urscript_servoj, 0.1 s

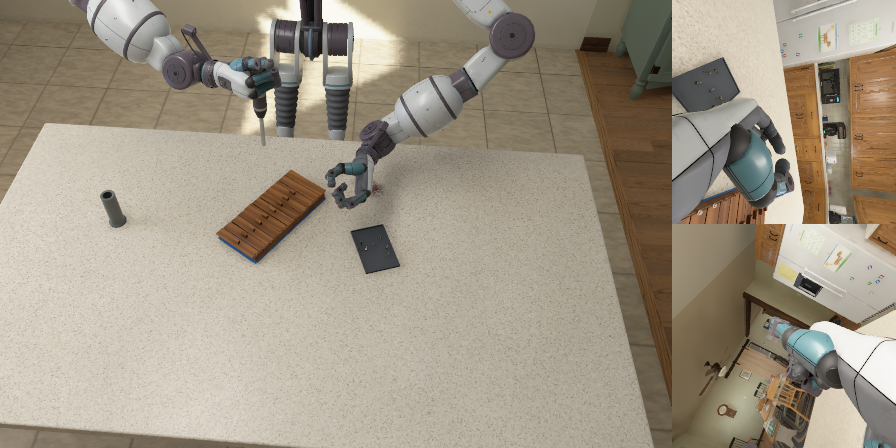R joints 108 52 -120 115 -120 -30 -62, 574 21 513, -38 92 12, 92 38 -2, 0, tips 87 116 98, 32 48 84, 7 45 75. L joints 62 52 -107 107 -62 -53 -113, 621 117 162, 56 -80 22, -78 -43 45, 1, tips 24 -43 133, 27 -74 135, 9 -54 92. Torso joints 560. Base. Camera 1721 210 1376, -63 -4 -77, -8 100 1
servoj([1.8893, 0.9021, -2.1004, 2.0076, -2.0924, -0.5257, -1.0777]) # right
rq_move(255) # right
set_thumb([0.087, 0.116, 0.098]) # right
set_index([0.032, 0.048, 0.084]) # right
set_middle([0.007, 0.045, 0.075]) # right
servoj([1.0762, 0.9048, -1.8621, 1.8675, -1.0770, -0.9274, -1.9718]) # left
rq_move(253) # left
set_thumb([0.024, -0.043, 0.133]) # left
set_index([0.027, -0.074, 0.135]) # left
set_middle([0.009, -0.054, 0.092]) # left
set_torso([0.560])
set_base([0.000, 0.000, 0.0000])

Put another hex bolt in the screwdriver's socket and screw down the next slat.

servoj([1.8944, 0.9007, -2.1046, 2.0071, -2.0982, -0.5232, -1.0740]) # right
set_thumb([0.083, 0.118, 0.098]) # right
set_index([0.032, 0.049, 0.080]) # right
set_middle([0.007, 0.047, 0.071]) # right
servoj([1.0552, 0.8954, -1.8285, 1.9132, -0.8826, -0.9908, -2.0343]) # left
set_thumb([0.024, -0.044, 0.133]) # left
set_index([0.027, -0.074, 0.136]) # left
set_middle([0.009, -0.054, 0.093]) # left
set_base([0.000, 0.000, 0.0001])
